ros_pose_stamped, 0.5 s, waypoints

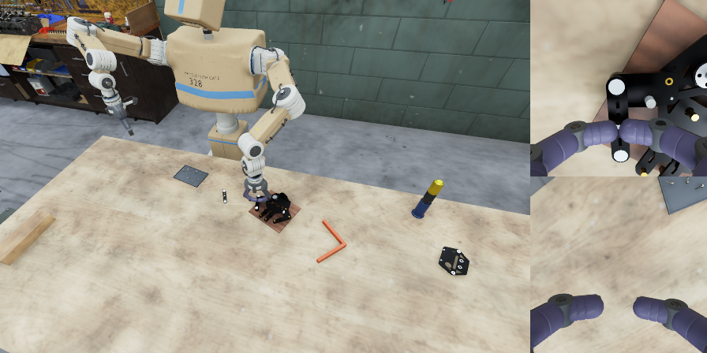R 382 -269 252, 0 0 -100, 58 81 0, 21, tips 0 -19 130, 0 19 131. L 446 320 38, 0 0 -100, -16 99 0, 0, tips 0 9 130, 0 -8 130. Base. Camera 1062 582 916, -64 -23 -73, -29 96 -5
right_pose: {position: {x: 0.3819, y: -0.2695, z: 0.2525}, orientation: {x: 0.306, y: 0.952, z: -0.001, w: 0.000}}
right_gripper: {position: 0.0213}
right_thumb: {thumb_x: 0.0000, thumb_y: -0.0193, thumb_z: 0.1301}
right_index: {index_x: 0.0000, index_y: 0.0186, index_z: 0.1308}
left_pose: {position: {x: 0.4460, y: 0.3197, z: 0.0378}, orientation: {x: 0.078, y: -0.997, z: 0.002, w: 0.001}}
left_gripper: {position: 0.0003}
left_thumb: {thumb_x: 0.0000, thumb_y: 0.0087, thumb_z: 0.1295}
left_index: {index_x: 0.0000, index_y: -0.0083, index_z: 0.1295}
base: {forward: 0.0000, left: 0.0000, turn_left: 0.000}

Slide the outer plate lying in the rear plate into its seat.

right_pose: {position: {x: 0.3819, y: -0.2694, z: 0.2525}, orientation: {x: 0.306, y: 0.952, z: 0.000, w: 0.000}}
right_gripper: {position: 0.0215}
right_thumb: {thumb_x: 0.0000, thumb_y: -0.0196, thumb_z: 0.1301}
right_index: {index_x: 0.0000, index_y: 0.0185, index_z: 0.1309}
left_pose: {position: {x: 0.4464, y: 0.3196, z: 0.0348}, orientation: {x: 0.076, y: -0.997, z: 0.001, w: 0.004}}
left_gripper: {position: 0.0002}
left_thumb: {thumb_x: 0.0000, thumb_y: 0.0039, thumb_z: 0.1265}
left_index: {index_x: 0.0000, index_y: -0.0021, index_z: 0.1261}
base: {forward: 0.0000, left: -0.0002, turn_left: 0.000}
